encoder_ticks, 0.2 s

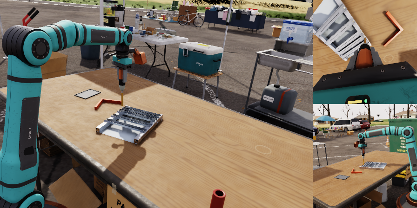R joints -15 7 91 0 82 18, 709 173 209, 1 -2 -100, 4 100 -2, 34. Base. Camera -182 -840 659, 70 59 -40, 67 -74 8
1876,2125,3083,2047,2980,2249,34,0,0,2048

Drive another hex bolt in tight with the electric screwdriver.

1876,2127,3078,2047,2982,2249,24,0,0,2048
